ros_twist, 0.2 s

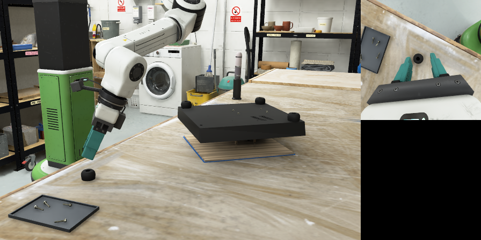R 509 -549 71, -35 -25 -90, -61 79 2, 48. Base. Camera 1106 -1212 375, -45 86 -26, 89 46 0

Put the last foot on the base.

twist: {linear: {x: -0.007, y: -0.037, z: -0.049}, angular: {x: 0.04, y: -0.05, z: 0.14}}
gripper: {position: 0.048}
cmd_vel: {linear: {x: 0.000, y: 0.000}, angular: {z: 0.00}}
